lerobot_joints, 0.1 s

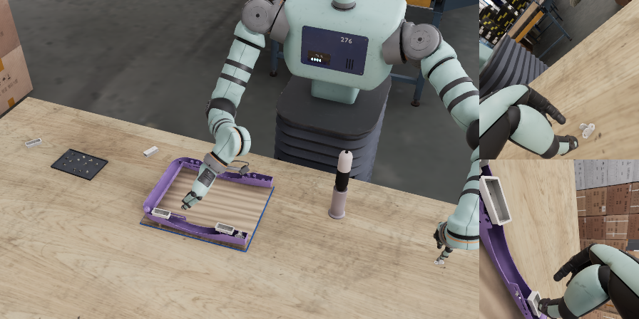R joints 40 16 -19 92 19 -110 43, 585 -237 106, 3 -59 -81, 100 6 0, 18, tips 13 18 104, 13 60 105, 5 36 62. L joints 55 55 -50 55 149 -144 -94, 459 408 56, 0 0 -100, 94 34 0, 11, tips 12 -23 105, 13 -56 105, 6 -37 62. Torso joints 239. Base. Camera 1511 278 1132, -71 -28 -64, -37 93 1
{"right_j1.pos": 39.7, "right_j2.pos": 16.4, "right_j3.pos": -19.4, "right_j4.pos": 92.2, "right_j5.pos": 18.7, "right_j6.pos": -110.1, "right_j7.pos": 43.0, "right_grip.pos": 22, "right_thumb_x.pos": 12.9, "right_thumb_y.pos": 18.3, "right_thumb_z.pos": 104.4, "right_index_x.pos": 12.9, "right_index_y.pos": 60.5, "right_index_z.pos": 105.5, "right_middle_x.pos": 5.5, "right_middle_y.pos": 36.4, "right_middle_z.pos": 62.1, "left_j1.pos": 55.4, "left_j2.pos": 55.4, "left_j3.pos": -49.9, "left_j4.pos": 55.3, "left_j5.pos": 149.2, "left_j6.pos": -143.9, "left_j7.pos": -94.3, "left_grip.pos": 14, "left_thumb_x.pos": 12.5, "left_thumb_y.pos": -22.6, "left_thumb_z.pos": 104.8, "left_index_x.pos": 12.8, "left_index_y.pos": -56.1, "left_index_z.pos": 105.4, "left_middle_x.pos": 5.5, "left_middle_y.pos": -36.8, "left_middle_z.pos": 62.0, "t1.pos": 239.4, "forward.pos": 0.0, "left.pos": 0.0, "turn_left.pos": 0.0}

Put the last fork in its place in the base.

{"right_j1.pos": 38.6, "right_j2.pos": 18.3, "right_j3.pos": -17.5, "right_j4.pos": 94.2, "right_j5.pos": 20.1, "right_j6.pos": -110.0, "right_j7.pos": 41.2, "right_grip.pos": 22, "right_thumb_x.pos": 13.1, "right_thumb_y.pos": 18.4, "right_thumb_z.pos": 104.5, "right_index_x.pos": 12.7, "right_index_y.pos": 59.6, "right_index_z.pos": 105.7, "right_middle_x.pos": 5.5, "right_middle_y.pos": 35.9, "right_middle_z.pos": 62.0, "left_j1.pos": 55.2, "left_j2.pos": 54.9, "left_j3.pos": -49.5, "left_j4.pos": 54.7, "left_j5.pos": 148.3, "left_j6.pos": -143.6, "left_j7.pos": -95.0, "left_grip.pos": 13, "left_thumb_x.pos": 12.4, "left_thumb_y.pos": -22.7, "left_thumb_z.pos": 104.8, "left_index_x.pos": 12.7, "left_index_y.pos": -56.0, "left_index_z.pos": 105.4, "left_middle_x.pos": 5.5, "left_middle_y.pos": -36.8, "left_middle_z.pos": 62.1, "t1.pos": 239.4, "forward.pos": 0.0, "left.pos": -0.3, "turn_left.pos": 0.0}
